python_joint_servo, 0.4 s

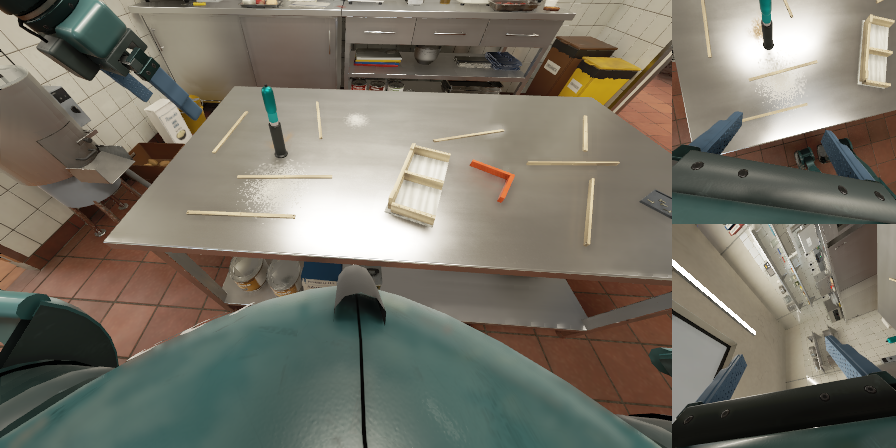R joints 53 109 -34 122 80 3 -42, 455 -361 525, 90 38 24, 10 34 -93, 110. L joints 137 69 -111 111 106 -81 16, 447 297 332, 39 -18 -90, -42 -91 0, 110. Torso joints 329. Base. Head 4 52. Camera 104 5 490, 61 5 -79, 7 -100 0
right.servo_j([0.923, 1.900, -0.589, 2.132, 1.388, 0.057, -0.740])
right.gripper.move(0.110)
left.servo_j([2.393, 1.212, -1.946, 1.945, 1.848, -1.422, 0.288])
left.gripper.move(0.110)
torso.move(0.329)
base.move(0.000, 0.000, 0.000)
head.move(0.075, 0.914)

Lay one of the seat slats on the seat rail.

right.servo_j([1.276, 1.738, -0.925, 2.140, 1.679, -0.336, -0.399])
